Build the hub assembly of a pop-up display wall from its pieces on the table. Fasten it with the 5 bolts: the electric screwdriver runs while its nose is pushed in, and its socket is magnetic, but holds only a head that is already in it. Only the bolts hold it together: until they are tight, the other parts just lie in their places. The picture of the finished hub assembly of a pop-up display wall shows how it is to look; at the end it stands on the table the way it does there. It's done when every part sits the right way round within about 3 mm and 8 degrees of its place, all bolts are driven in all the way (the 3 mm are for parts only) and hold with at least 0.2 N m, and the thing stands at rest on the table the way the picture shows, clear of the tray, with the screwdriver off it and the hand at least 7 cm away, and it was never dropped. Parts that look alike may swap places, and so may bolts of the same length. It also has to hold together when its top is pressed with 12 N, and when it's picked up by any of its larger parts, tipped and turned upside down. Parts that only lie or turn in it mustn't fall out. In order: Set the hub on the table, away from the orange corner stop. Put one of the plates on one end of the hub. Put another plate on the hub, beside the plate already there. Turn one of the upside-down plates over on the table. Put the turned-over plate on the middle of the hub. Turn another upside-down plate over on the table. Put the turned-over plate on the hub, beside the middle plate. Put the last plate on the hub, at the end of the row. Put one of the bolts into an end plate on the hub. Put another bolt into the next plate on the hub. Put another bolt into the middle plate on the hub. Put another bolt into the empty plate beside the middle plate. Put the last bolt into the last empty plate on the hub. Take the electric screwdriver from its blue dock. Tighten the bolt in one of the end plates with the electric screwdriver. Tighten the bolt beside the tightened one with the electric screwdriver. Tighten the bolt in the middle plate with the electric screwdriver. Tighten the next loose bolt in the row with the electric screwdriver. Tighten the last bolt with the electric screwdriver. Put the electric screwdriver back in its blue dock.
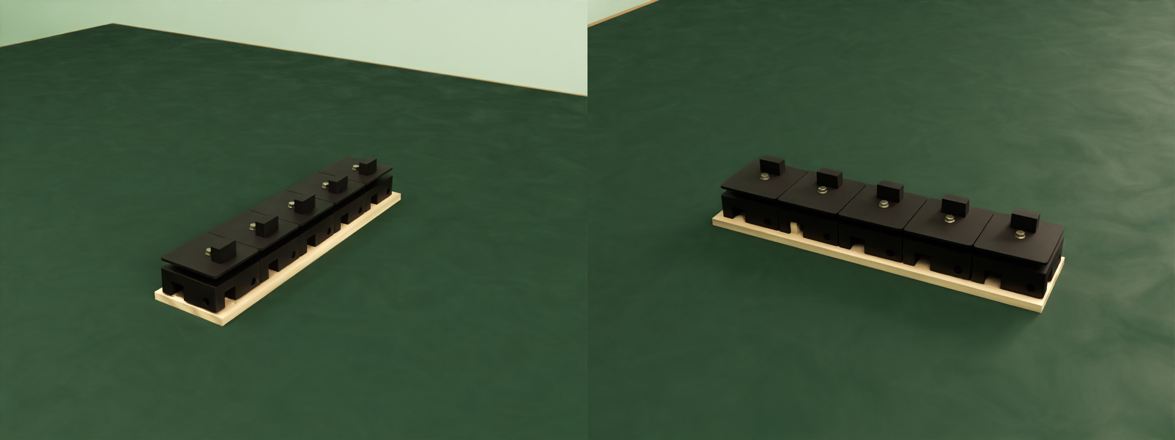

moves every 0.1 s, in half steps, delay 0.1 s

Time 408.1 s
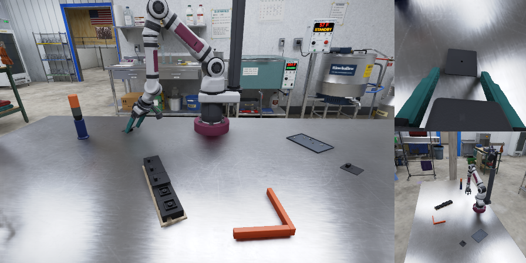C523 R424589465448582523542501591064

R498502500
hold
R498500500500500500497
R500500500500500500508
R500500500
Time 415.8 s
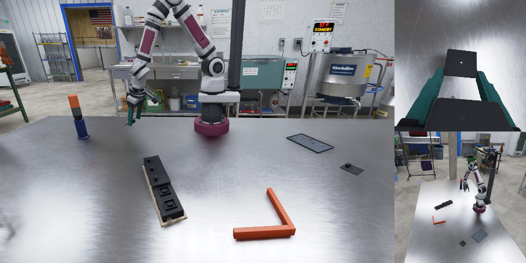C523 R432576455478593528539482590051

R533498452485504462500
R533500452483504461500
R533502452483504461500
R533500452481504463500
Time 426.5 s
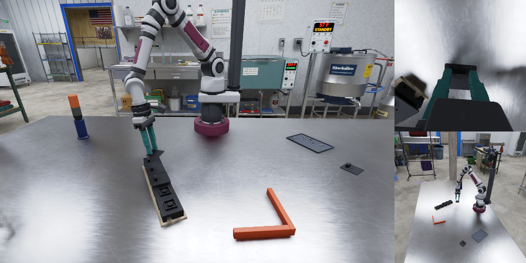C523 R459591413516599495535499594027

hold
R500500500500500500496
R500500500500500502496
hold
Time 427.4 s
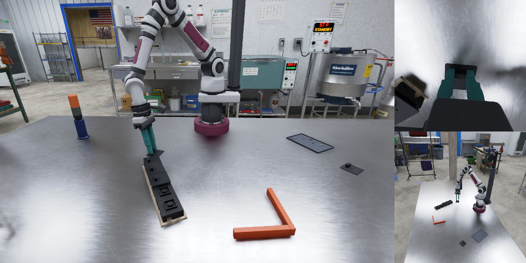C523 R459591413516599495535499594017

R500500500500500500505
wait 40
R500494500
R502480500
R505462495500498498500
R506442483500494498500
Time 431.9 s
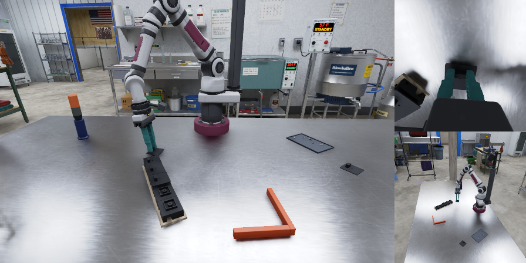C523 R459588413516599495534500594017

R511432463500488500500
R520442440500480500500
R525458421500472498500
R529470407498468498500
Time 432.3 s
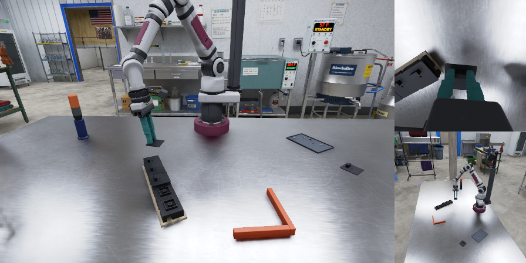C523 R462575403516599497524499597017

R530482399498466498500
R531490395498466500500
R531494393498466500500
R533498394496466499500
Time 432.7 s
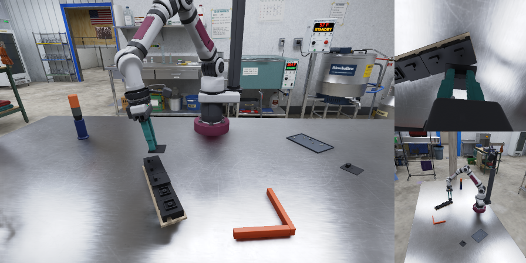C523 R468571382517599502499498600017

R535502394496466499500
R533508394496466499500
R530514397498466500500
R526520413498470500500
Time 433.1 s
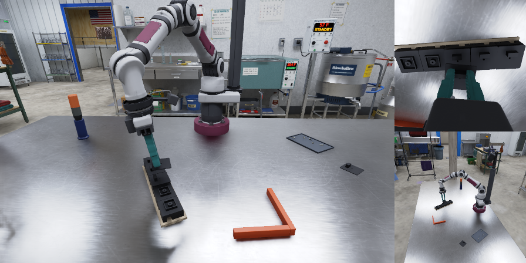C523 R474572359516598507475498597017

R519526434496478499500
R509532463
R502532484498496500500
R499520496
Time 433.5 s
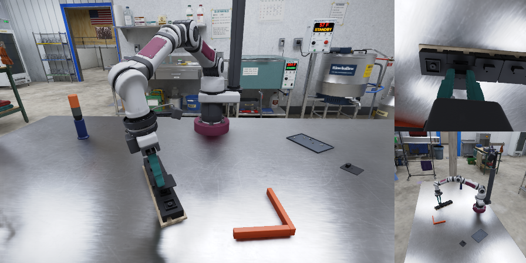C523 R477577348516598508463499593017

R500510498
hold
hold
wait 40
R498506502
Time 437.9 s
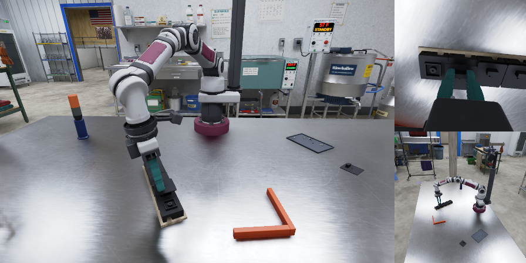C523 R477579347516598508462499593017

R498514502
R498514500
R500510500498500500500
R500506502
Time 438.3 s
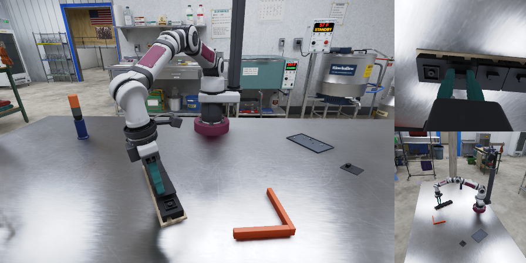C523 R477582347516598507462499592017

R498504502
R498504502
R500504502
hold
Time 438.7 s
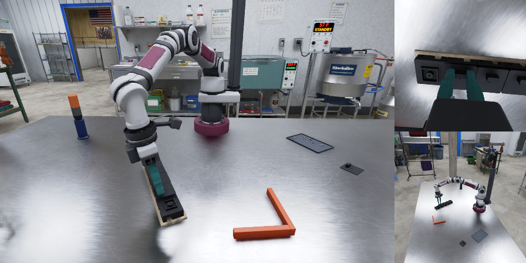C523 R476583348516599507462500593017

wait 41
R500502500500500500515
R500502500500500500509
hold
hold
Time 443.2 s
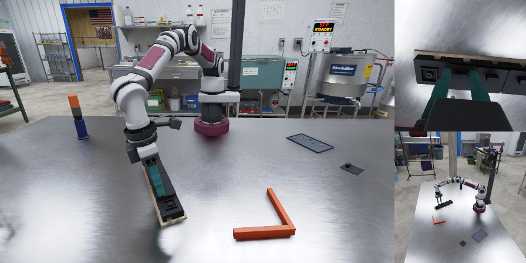C523 R476583348516598507462500593032

hold
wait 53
R502498500
R506482501
R514468502500500500496
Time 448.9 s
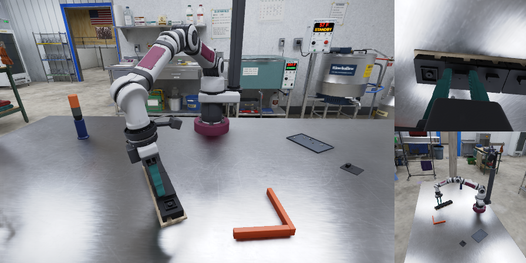C523 R477582348516599507462500593026

R543466510500498502500
R574472520
R595476525500498502500
R607480527500498502500
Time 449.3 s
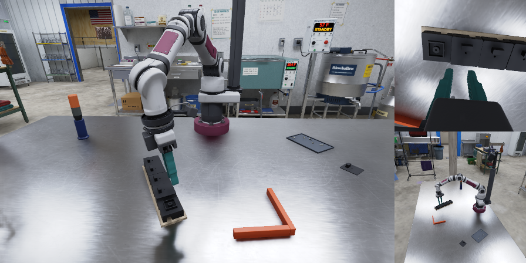C523 R488576350514599506461500592022

R611486530500496502500
R611490532500496502503
R609490531
R609492529500498500500
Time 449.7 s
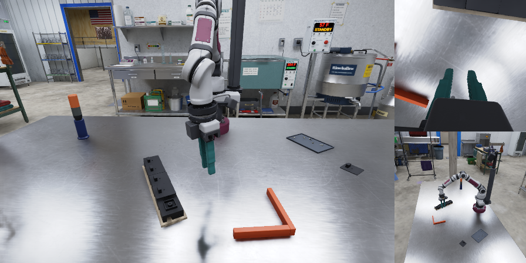C523 R514573357511599505459500591025

R609492529500496502495
R609494529
R612496526500496500500
R616498524500496500500
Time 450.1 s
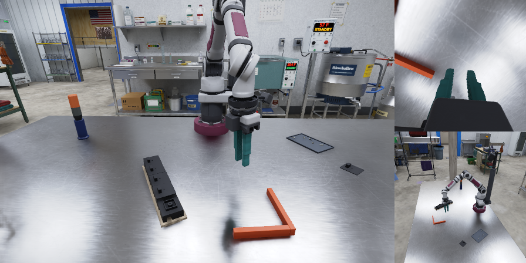C523 R534571362509600505457500590020

R614498526500496500500
R611500530500498502500
R613500530498498502500
R615498528498496500500
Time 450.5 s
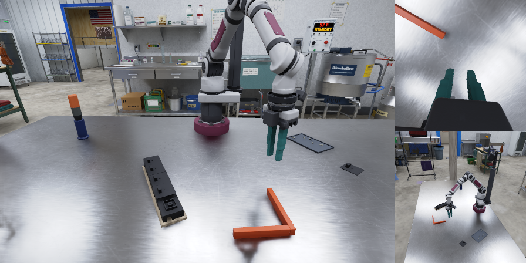C523 R558571367506600504455499589020

R613500528500496500500
R611504528500498500500
R611508528498498500500
R611510528498496500500
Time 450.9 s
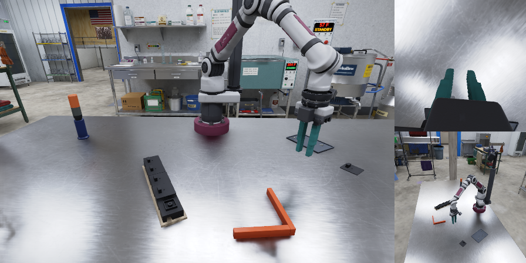C523 R582571373504600503453499588020

R611512528498496500500
R611514528500496500500
R612516526498496500500
R610516523498498500500
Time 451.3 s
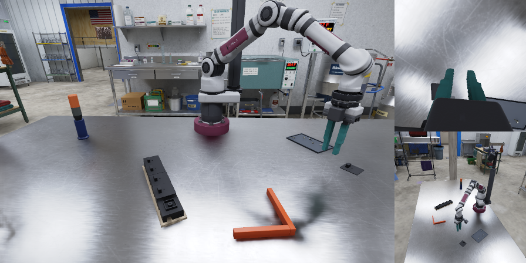C523 R605574378502600502451499587020

R600522522498498500500
R582530519498498500500
R551536513
R522538505
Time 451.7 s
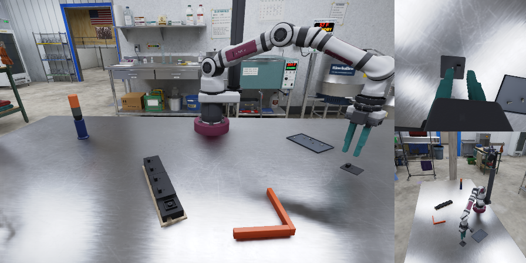C523 R624579383500600501450499586020

R508524501
R504508501
hold
hold
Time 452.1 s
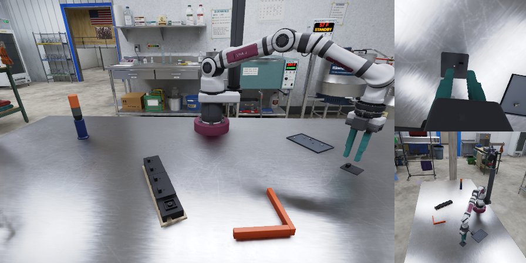C523 R625583383501600501450500586020

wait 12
R500508500
R500516500500498500500
R500524500
R500528502
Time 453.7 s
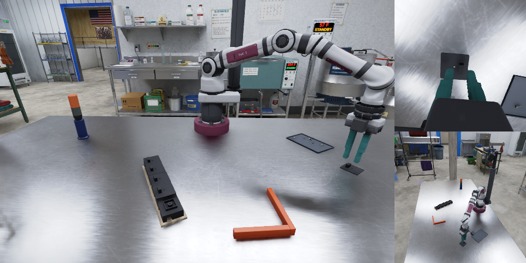C523 R625585383501600501449500586020

R500526502
R500520502
R502510500
R502504500
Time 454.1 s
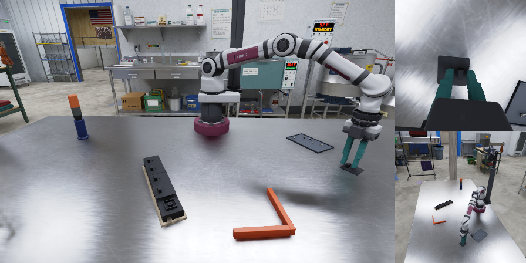C523 R625590383501600501449500586020

hold
R500500500500500500496
hold
R500500500500500500496
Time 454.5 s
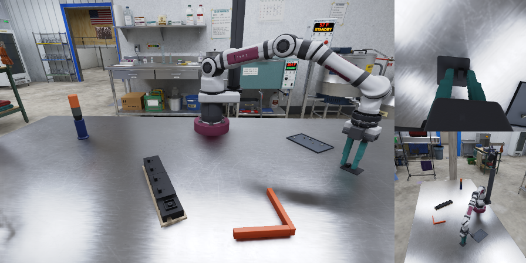C523 R626591383501600501449500586020

R500500500500500500496
hold
R500500500500500500496
R500500500500500500497
